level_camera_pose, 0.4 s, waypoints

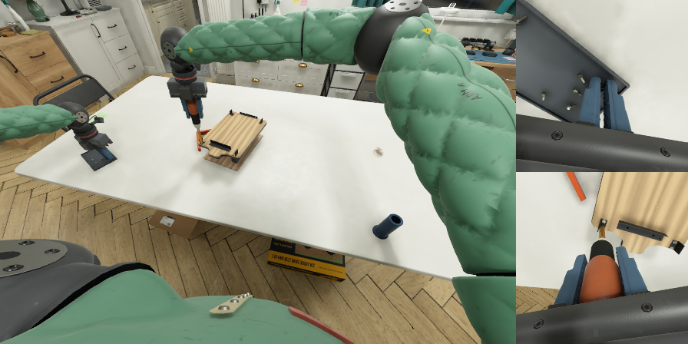R -224 376 588, -3 100 -2, 100 3 6, 34. L -656 586 582, 0 100 0, 98 0 -22, 6. Camera 601, 0 76 65, 100 -1 0
R444594397497600498600503506034 L336646395500600500598500478006

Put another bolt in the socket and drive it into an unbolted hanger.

R444594397498600499600502508000 L336646395500600500598500478000
